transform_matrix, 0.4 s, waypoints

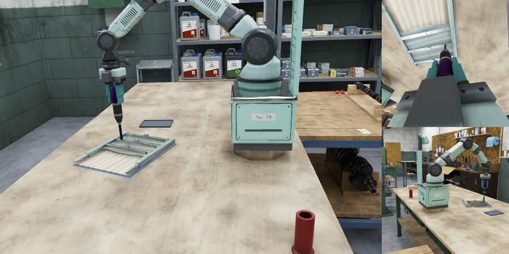R 544 -36 954, -1 0 -100, 94 -35 -1, 34. Camera 81 1213 1284, 13 -93 -33, -99 -12 -5
matrix: 0.347 0.938 -0.009 0.544 0.938 -0.347 -0.002 -0.036 -0.005 -0.007 -1.000 0.954; gripper: 0.034

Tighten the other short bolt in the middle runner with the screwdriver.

matrix: 0.346 0.938 -0.002 0.539 0.938 -0.346 0.000 -0.033 -0.001 -0.002 -1.000 0.969; gripper: 0.000
